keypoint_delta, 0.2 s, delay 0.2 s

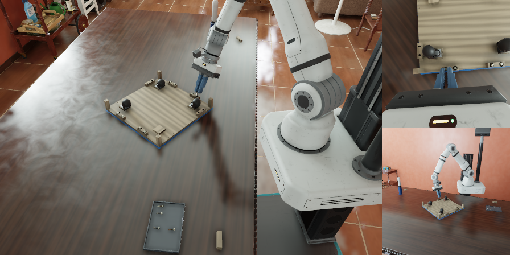R 32 726 1004, -32 89 -33, -74 -2 67, 6. Base. Camera 776, 0 68 73, 100 0 0

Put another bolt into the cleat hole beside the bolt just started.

R499508501497498500503499494 B500500500
